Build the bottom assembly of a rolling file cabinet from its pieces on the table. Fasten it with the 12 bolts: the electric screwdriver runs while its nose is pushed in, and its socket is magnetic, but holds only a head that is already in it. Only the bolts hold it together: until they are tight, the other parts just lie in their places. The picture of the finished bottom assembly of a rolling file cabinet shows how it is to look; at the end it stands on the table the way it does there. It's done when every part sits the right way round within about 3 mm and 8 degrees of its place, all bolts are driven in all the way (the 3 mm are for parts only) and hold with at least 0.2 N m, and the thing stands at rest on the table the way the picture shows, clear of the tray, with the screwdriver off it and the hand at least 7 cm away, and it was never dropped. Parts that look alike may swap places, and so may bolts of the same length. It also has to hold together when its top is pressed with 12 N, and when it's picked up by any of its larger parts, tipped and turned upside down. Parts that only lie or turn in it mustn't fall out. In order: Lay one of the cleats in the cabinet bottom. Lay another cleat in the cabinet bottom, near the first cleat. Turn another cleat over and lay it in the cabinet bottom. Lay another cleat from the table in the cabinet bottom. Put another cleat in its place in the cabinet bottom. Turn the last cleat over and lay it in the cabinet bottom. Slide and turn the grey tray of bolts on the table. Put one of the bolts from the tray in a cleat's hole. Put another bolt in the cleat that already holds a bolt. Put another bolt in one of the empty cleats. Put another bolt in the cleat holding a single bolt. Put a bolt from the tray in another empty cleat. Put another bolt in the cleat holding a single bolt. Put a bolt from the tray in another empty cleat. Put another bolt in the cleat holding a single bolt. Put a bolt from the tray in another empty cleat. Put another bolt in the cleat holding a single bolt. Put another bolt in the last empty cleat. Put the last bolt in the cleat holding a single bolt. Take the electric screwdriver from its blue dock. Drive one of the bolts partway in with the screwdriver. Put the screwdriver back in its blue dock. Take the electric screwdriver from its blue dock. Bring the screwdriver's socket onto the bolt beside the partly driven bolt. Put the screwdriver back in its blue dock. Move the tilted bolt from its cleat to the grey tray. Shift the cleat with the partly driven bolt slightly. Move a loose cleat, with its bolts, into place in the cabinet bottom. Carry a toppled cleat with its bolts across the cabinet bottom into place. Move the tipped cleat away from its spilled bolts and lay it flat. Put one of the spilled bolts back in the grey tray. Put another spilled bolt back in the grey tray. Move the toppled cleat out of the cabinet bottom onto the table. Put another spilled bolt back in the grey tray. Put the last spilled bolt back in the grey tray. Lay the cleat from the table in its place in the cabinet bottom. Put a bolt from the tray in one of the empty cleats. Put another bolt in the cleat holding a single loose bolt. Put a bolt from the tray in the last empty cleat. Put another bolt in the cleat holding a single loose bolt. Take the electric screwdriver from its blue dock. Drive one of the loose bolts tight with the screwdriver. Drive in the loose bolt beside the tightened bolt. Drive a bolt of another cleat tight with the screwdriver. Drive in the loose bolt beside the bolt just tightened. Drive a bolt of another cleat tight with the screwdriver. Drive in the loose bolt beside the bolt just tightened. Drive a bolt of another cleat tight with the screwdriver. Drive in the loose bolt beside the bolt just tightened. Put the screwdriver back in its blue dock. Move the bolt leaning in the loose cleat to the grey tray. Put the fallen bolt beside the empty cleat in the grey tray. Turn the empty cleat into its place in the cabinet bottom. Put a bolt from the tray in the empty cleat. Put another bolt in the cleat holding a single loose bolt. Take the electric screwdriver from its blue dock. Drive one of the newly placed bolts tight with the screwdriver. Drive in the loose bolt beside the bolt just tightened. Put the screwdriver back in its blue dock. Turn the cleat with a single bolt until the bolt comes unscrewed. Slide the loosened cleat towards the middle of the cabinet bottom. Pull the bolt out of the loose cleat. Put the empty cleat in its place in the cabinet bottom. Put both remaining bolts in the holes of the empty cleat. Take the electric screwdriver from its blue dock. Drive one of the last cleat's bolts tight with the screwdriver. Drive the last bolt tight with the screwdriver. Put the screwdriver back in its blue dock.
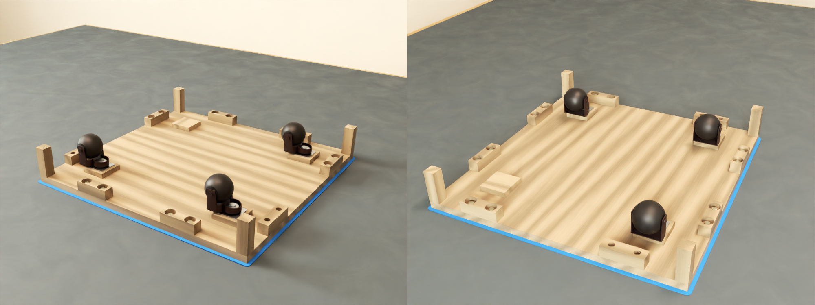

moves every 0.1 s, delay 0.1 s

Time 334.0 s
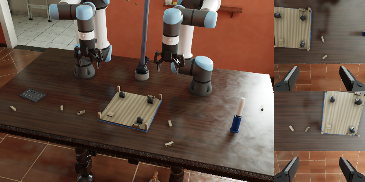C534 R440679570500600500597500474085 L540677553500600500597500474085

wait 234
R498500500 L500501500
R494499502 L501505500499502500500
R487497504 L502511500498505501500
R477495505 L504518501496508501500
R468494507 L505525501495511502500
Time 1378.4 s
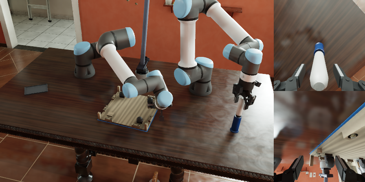C534 R533756586495571570400500493070 L637723546499600500542500409062

L500496500500500500460
L500493499500500500510
L500486499
L500477499
L500470499
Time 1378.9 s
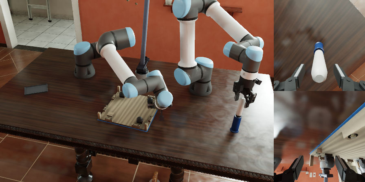C534 R533756586495571570400500493070 L637716546499600499542499409063

L501466499
L501468499
L500471500
L499478500
L499486500
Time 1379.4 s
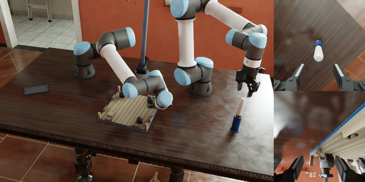C534 R533756586495571570400500493070 L637700546500600499542499409062

L500494500
L500498500
hold
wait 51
R500499500
R499497500
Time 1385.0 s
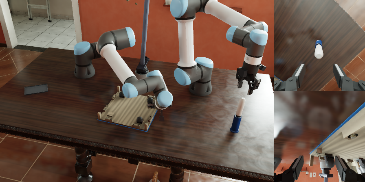C534 R533756586495571570400500493070 L637699546499600499542499409062

R499494500500501500500
R499493500500504500500
R500493501499508500500
R501494501498511500500
R501495501497514500500
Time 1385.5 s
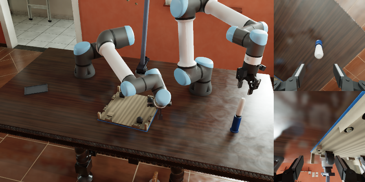C534 R533753586501572570400500501070 L637699546499600499542499409062

R501497501497517500500
R501498502497519500500
R501500502496519501500
R501499502496519501500
R502499502497520501500
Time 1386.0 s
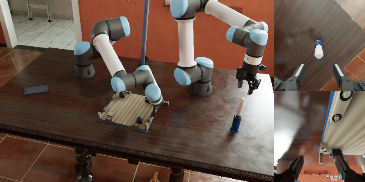C534 R533752587521575562406500533070 L637699546499600499542499409062

R502499501497520501500
R501499501496519501500
R500499501496519501500
R501499502497519501500
R501500502497519502500
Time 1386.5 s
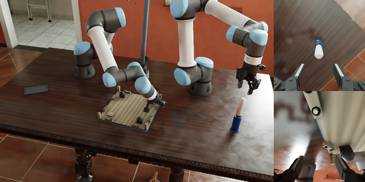C534 R534752588539579547423500564070 L637699546499600499542499409062

R501500502497519502500
R500499501498519502500
R500499501498519502500
R500500501498519503500
R501500502498519503500
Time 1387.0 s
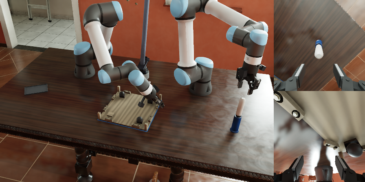C534 R534751589549582528451500587070 L637699546499600499542499409062

R501500502498519503460
R501500501499519503460
R501500501499519503460
R500500502499519503482
R500500502499519503500
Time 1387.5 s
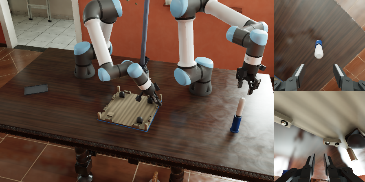C534 R535751590551586508485500599016 L637699546499600499542499409062

R500501501500518503500
R500500501500518503500
R500499502500519503500
R500500502500519503500
R500500501500519503500
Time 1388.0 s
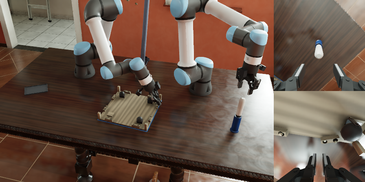C534 R535751591546588491520500598014 L637699546499600499542499409062

R500501501501519504500
R500500502501519504500
R500500503501519503500
R499500502501518503500
R500500502502518503500
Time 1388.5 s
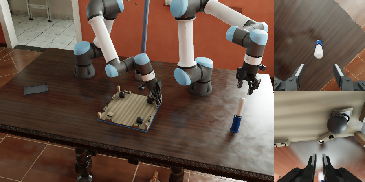C534 R534751591535591478553500585014 L637699546499600499542499409062

R500500502502519503500
R500500502502519503500
R499500502502519502500
R500500502502519502500
R500500502502519502500
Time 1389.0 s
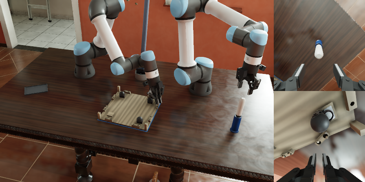C534 R534751593522593472579500561014 L637699546499600499542499409062

R499500502502519502500
R499500503503518502500
R499500503503518502500
R500500502503519501500
R500500503503519501500
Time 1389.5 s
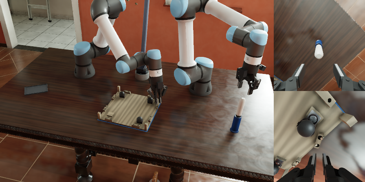C534 R534751594509595471596500530014 L637699546499600499542499409062

R499500503503518501500
R500500503503518500500
R500500502503519500500
R500500503503519500500
R500500503504519500500
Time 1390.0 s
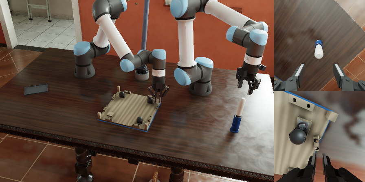C534 R534751595499597475600500494014 L637699546499600499542499409062

R500500503504519500500
R500500503503519500500
R500500503503518499500
R500501503503518498500
R501500502503519498500
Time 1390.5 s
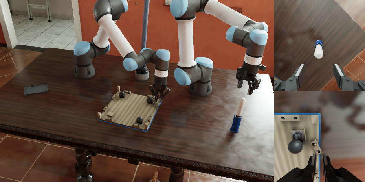C534 R534751597493598482593500463014 L637699546499600499542499409062

R501500503503519499500
R500500503503518499500
R500500503503518498500
R500500502502519498500
R501500502502519498500
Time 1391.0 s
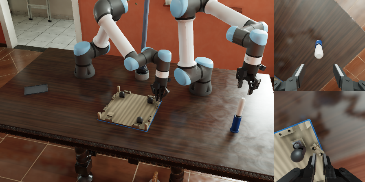C534 R534751598492599491572500430014 L637699546499600499542499409062

R501501503502518497500
R500500503502518497500
R500500502502519497500
R501500502502519497500
R501501503501519497500
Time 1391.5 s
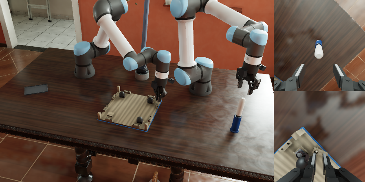C534 R534752600495600497543500410014 L637699546499600499542499409062

R500500503501518497500
R500500503501517497500
R500500502501515498500
R500500502500511498500
R500500501500507498500
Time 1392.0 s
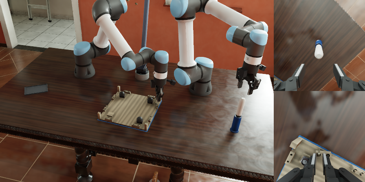C534 R534752601499600500513500401014 L637699546499600499542499409062

R500500500500504499500
hold
hold
hold
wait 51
R500501500500500500503
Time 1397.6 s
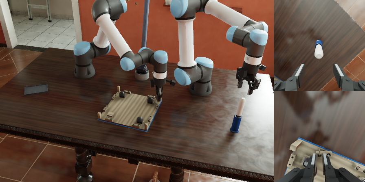C534 R534752601500600500508500400014 L637699546499600499542499409062

R500502500500500500503
R500504500500500500494
R500505500
R500505500
R500505500
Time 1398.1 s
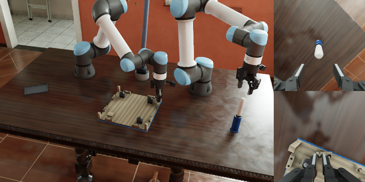C534 R534754601500600500508500400012 L637699546499600499542499409062

R500505500
R500506500
R500506500
R500505500
R500505500
